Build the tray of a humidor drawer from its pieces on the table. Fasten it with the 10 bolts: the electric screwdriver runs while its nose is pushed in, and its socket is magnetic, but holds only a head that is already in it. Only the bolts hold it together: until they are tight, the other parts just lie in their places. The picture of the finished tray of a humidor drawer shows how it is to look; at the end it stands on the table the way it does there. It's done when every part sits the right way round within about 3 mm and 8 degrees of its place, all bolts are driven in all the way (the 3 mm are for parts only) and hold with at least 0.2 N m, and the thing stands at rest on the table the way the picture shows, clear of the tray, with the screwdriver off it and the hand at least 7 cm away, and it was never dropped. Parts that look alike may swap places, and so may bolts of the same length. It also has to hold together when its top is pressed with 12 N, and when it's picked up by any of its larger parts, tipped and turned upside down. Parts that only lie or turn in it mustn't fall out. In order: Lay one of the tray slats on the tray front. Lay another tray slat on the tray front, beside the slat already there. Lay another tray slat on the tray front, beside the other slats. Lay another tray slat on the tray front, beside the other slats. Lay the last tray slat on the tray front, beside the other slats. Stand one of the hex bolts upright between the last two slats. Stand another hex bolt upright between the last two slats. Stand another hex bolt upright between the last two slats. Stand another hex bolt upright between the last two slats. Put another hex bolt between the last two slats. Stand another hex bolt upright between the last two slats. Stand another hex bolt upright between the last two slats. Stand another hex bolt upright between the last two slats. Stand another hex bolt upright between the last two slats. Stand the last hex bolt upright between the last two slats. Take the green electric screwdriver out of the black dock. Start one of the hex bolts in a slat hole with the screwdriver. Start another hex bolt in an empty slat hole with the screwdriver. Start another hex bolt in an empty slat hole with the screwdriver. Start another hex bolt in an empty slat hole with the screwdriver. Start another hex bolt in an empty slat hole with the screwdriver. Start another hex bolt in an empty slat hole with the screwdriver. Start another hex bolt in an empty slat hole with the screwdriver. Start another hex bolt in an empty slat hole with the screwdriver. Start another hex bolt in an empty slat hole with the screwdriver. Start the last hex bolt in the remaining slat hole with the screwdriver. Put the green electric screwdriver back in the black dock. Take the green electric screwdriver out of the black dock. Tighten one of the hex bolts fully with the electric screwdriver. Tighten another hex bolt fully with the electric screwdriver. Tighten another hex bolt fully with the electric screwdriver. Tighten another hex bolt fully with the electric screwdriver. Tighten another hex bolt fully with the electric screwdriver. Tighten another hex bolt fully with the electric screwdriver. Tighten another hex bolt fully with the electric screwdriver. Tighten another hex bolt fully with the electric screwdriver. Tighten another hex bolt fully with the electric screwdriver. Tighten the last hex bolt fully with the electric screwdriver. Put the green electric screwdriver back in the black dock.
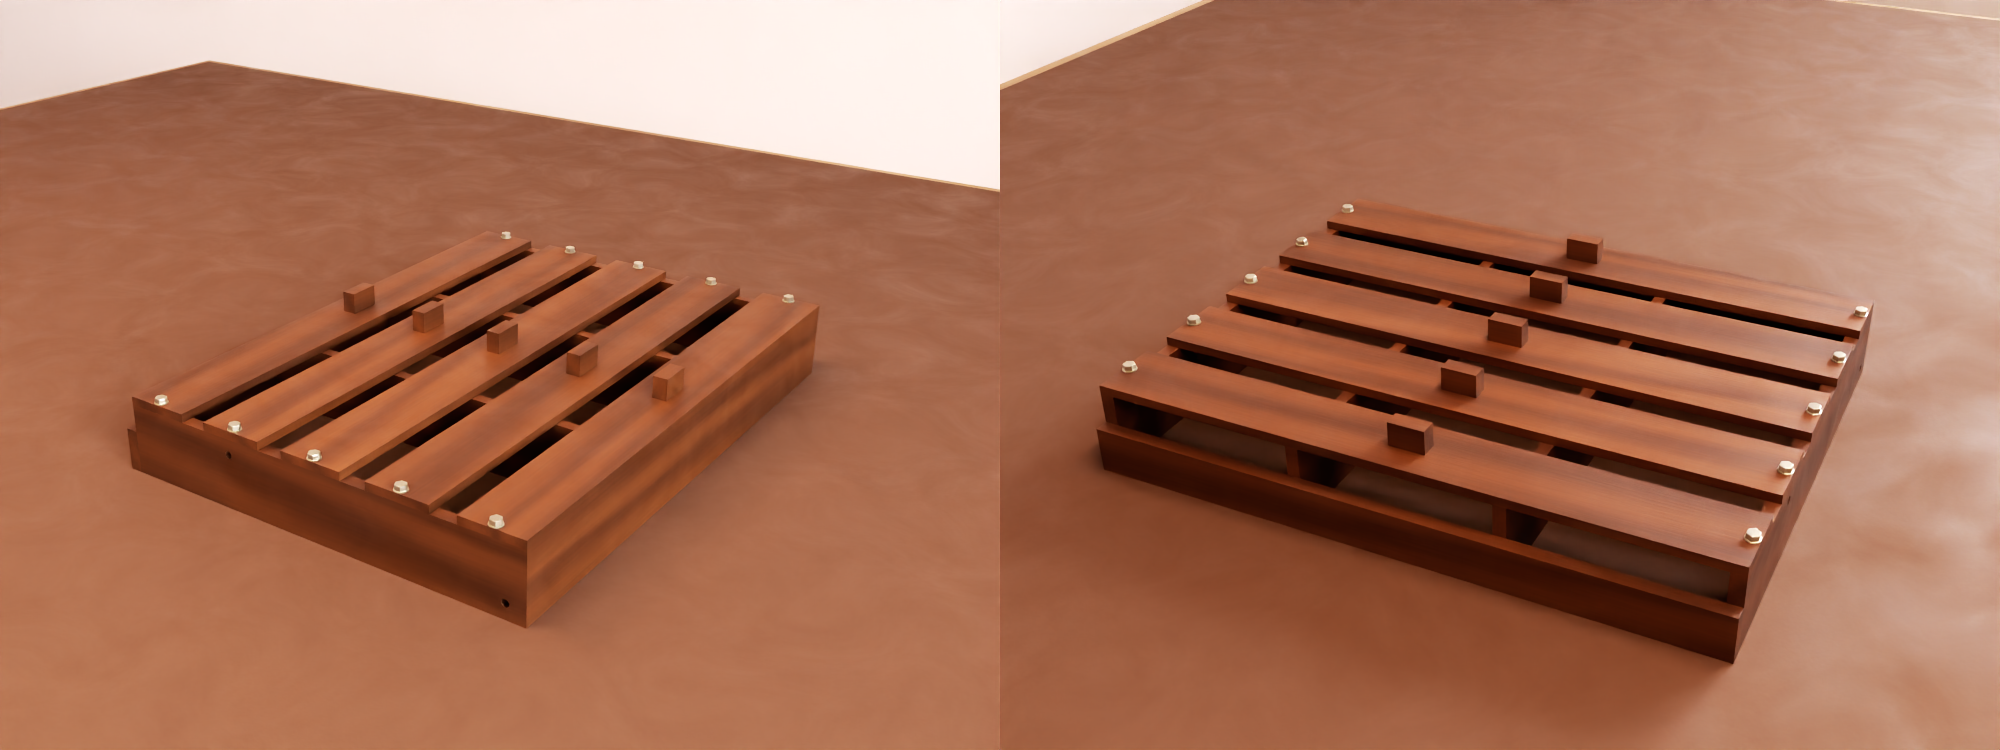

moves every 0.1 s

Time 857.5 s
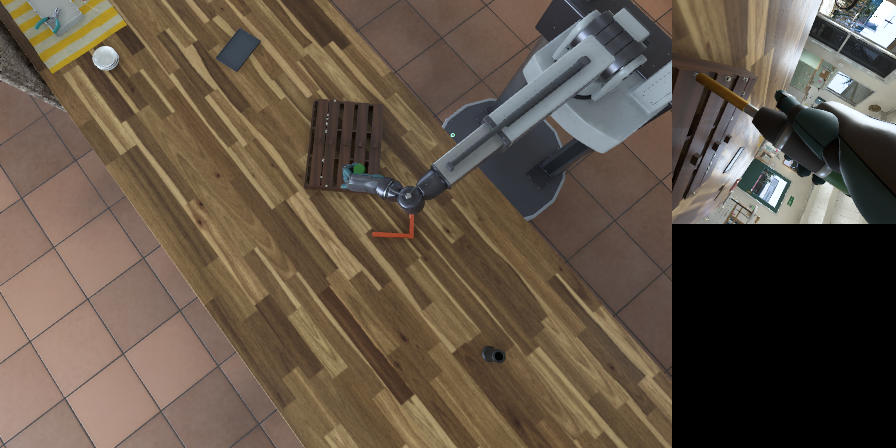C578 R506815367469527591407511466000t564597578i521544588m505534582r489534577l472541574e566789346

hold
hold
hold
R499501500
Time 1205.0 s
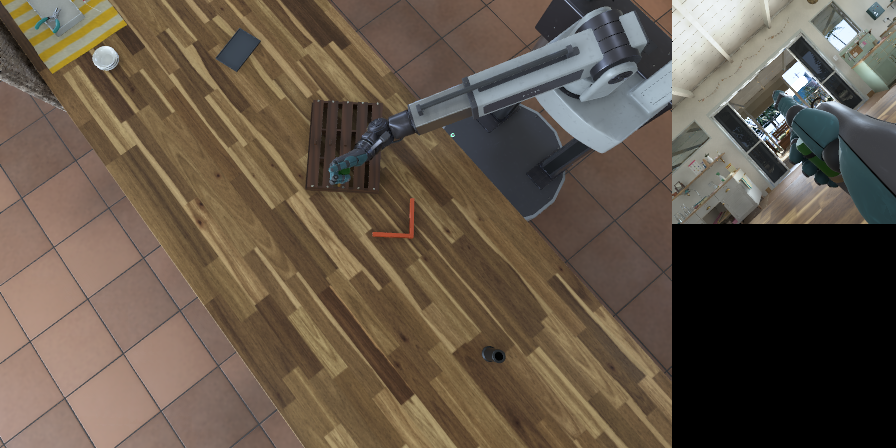C578 R499796340495495400403478506000t566595579i521537576m505533574r489533574l472538574e551801394

R496498508495501490500
R498504505497501494500
R499508502
R499507500
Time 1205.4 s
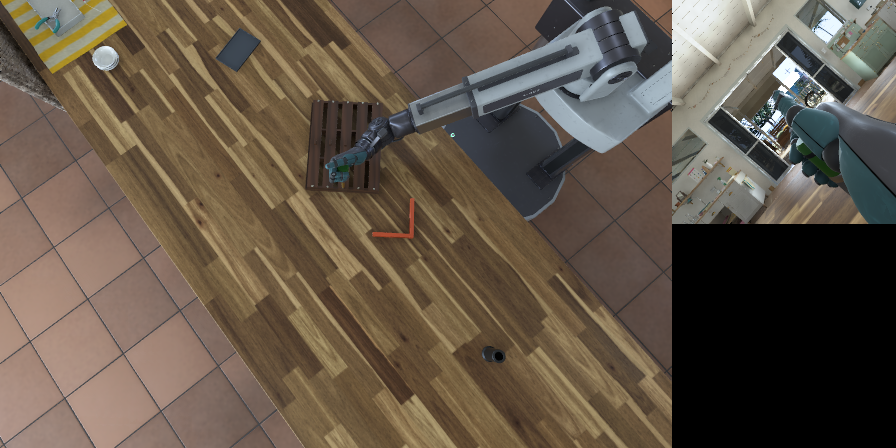C578 R498798342494491401401486508000t566595579i521537576m505533574r489533574l472538574e551802395

hold
hold
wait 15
R500501500
R499502500
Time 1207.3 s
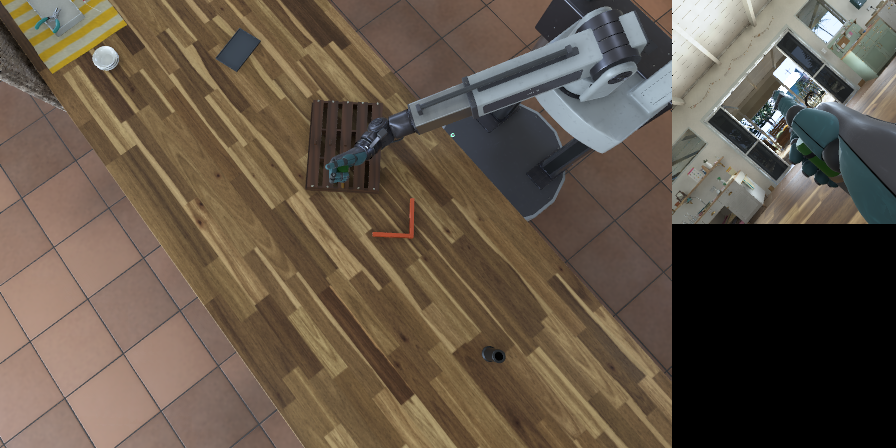C578 R498799342494491401401485508000t566595579i521537576m505533574r489533574l472538574e551803395

R499503500
R499503500
R499503499
R499504499
